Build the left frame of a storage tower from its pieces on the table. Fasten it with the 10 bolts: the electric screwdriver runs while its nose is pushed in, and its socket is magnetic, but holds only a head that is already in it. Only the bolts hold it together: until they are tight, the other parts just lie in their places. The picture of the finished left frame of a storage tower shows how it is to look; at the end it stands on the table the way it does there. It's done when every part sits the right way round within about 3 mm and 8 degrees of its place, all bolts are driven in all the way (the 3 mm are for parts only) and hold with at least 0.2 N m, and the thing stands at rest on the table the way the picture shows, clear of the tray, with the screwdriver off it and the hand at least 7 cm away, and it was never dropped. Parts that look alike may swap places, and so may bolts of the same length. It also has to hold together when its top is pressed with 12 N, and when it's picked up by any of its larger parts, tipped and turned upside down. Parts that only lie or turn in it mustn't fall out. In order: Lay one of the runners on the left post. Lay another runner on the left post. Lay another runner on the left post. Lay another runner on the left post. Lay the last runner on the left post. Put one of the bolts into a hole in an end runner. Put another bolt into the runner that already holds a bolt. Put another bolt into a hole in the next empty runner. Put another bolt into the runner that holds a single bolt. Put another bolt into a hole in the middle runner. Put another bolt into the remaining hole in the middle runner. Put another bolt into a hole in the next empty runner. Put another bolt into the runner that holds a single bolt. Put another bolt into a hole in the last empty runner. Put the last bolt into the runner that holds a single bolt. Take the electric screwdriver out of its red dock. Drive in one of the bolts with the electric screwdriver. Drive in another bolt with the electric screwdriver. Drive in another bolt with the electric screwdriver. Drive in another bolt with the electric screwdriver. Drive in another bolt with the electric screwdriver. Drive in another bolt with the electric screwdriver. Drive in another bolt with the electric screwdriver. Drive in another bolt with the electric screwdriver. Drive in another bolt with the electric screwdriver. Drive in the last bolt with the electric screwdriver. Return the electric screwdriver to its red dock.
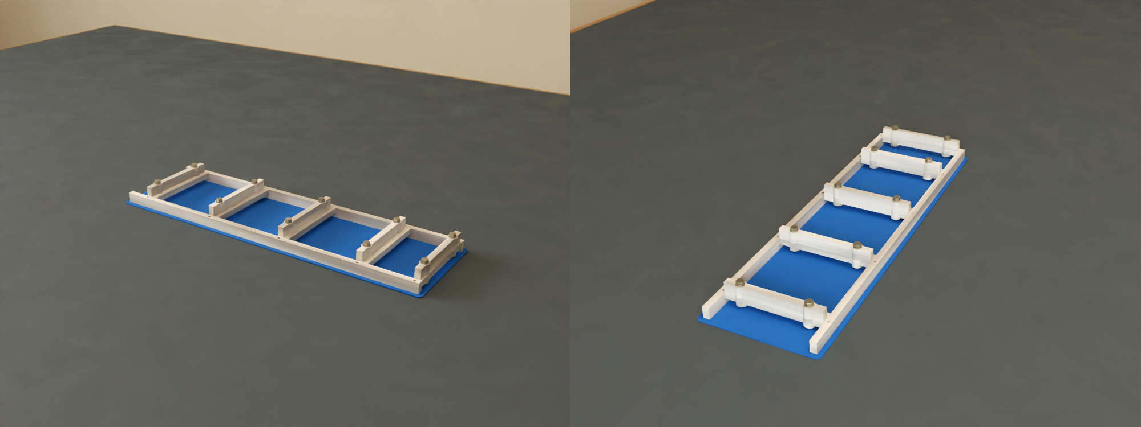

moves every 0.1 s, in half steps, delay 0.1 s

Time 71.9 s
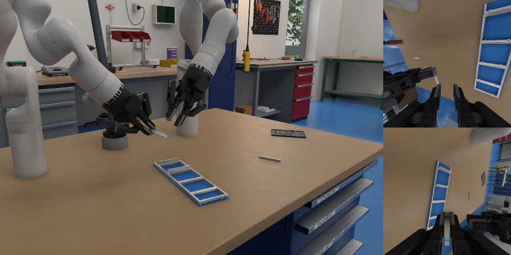C515 R473557458553571546553430547009e387437436 L491551462454577457571562535024e499436547

L488494475504480523500
L485504478503486517500
L484512482503490511500
L487516485
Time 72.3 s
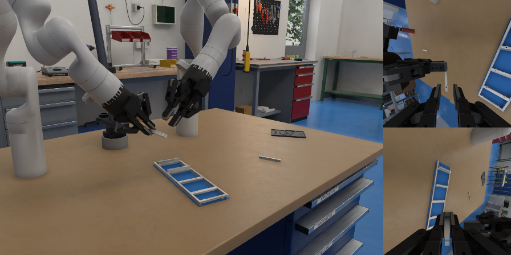C515 R473557458553571546553430547009e387437435 L488550457449572453555570546024e501438544

L487516488
L487514490
L491510495
hold
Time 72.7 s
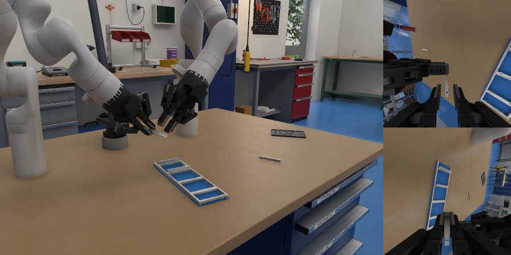C515 R473557458553571546553430547009e387437435 L485553455448571453554570547024e501440540

hold
L500500500
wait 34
L503496503
L509488508
R500500500501502501500 L517478516
